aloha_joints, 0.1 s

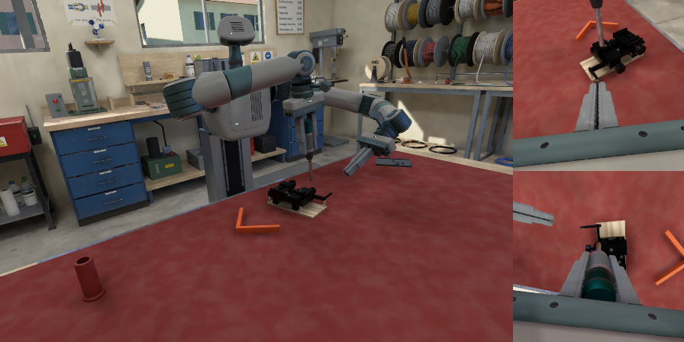R joints 96 28 -80 103 -82 94 -103, 577 -67 210, 1 11 -99, 0 -99 -11, 34. L joints 71 42 -76 88 -53 62 -69, 622 78 103, -15 -82 -56, -98 18 0, 3. Torso joints 602. Base. Camera 1245 -705 481, -79 51 -35, 57 82 -7
[1.242, 0.732, -1.329, 1.541, -0.929, 1.085, -1.202, 0.02, 1.670, 0.483, -1.402, 1.802, -1.424, 1.645, -1.803, 0.26, 0.602, 0.000, 0.000, 0.000]

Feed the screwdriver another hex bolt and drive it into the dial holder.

[1.242, 0.732, -1.329, 1.540, -0.929, 1.085, -1.203, 0.00, 1.635, 0.470, -1.314, 1.733, -1.423, 1.521, -1.855, 0.00, 0.603, 0.000, 0.000, 0.000]
